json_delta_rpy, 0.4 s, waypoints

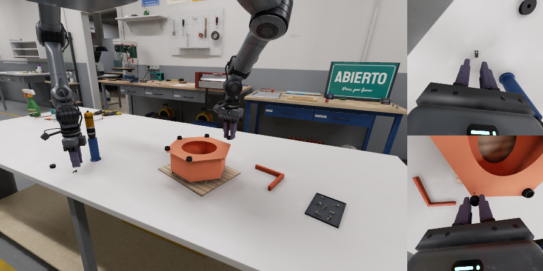R 485 -150 919, 0 0 -100, -3 100 0, 21. L 42 330 805, 0 0 -100, 58 81 0, 26. Base. Camera -272 -577 1221, 75 57 -33, 61 -80 2

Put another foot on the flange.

{"right": {"position": {"x": -6.0, "y": -1.3, "z": -20.3}, "grip": 0.12}, "left": {"position": {"x": -1.6, "y": 6.6, "z": 6.3}, "rotation": {"roll": 0.0, "pitch": 0.1, "yaw": 24.8}}, "base": {"forward": 0.1, "left": 0.0, "turn_left": 0.0}}
